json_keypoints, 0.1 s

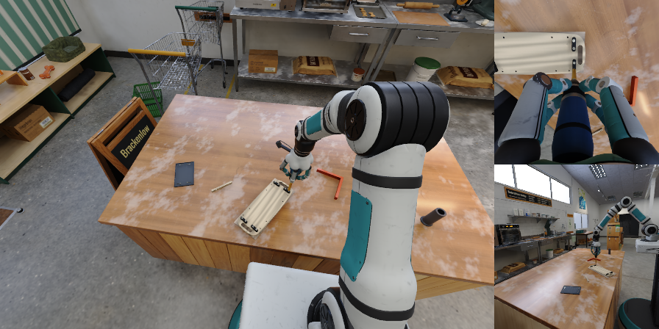R 575 79 162, 3 0 -100, 7 -100 0, 26, tips 0 -27 146, 20 -8 146, 10 14 145, -13 14 146, -24 -9 146. Base. Camera 18 199 900, 61 9 -78, 15 -99 0
{"arm": {"points": [570.7, 78.9, 282.3, 572.9, 101.8, 162.3, 576.3, 55.5, 162.5], "thumb": [0.0, -26.8, 145.7], "index": [19.8, -7.5, 145.8], "middle": [9.8, 14.3, 144.9], "ring": [-13.1, 14.5, 146.3], "little": [-24.4, -8.5, 146.2]}, "base": [0.0, 0.0, 0.000]}

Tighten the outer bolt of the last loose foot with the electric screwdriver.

{"arm": {"points": [570.7, 79.6, 280.3, 573.5, 95.3, 160.3, 575.8, 63.7, 160.4], "thumb": [1.0, 4.0, 125.9], "index": [-20.1, 3.7, 111.9], "middle": [-11.6, -14.6, 116.9], "ring": [9.1, -19.2, 114.2], "little": [18.1, 1.9, 112.1]}, "base": [0.0, -0.1, 0.000]}
